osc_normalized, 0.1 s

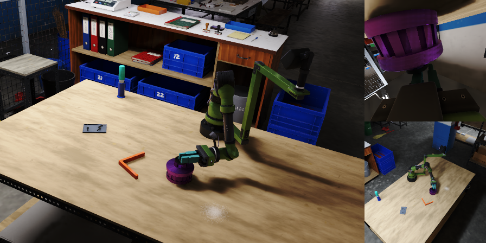R 323 328 106, 100 -2 1, 2 100 2, 17. Camera 853 1462 948, -36 -80 -47, -93 36 10

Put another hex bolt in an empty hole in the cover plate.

[0.000, 0.000, 0.000, 0.000, 0.000, 0.000, 0.45]
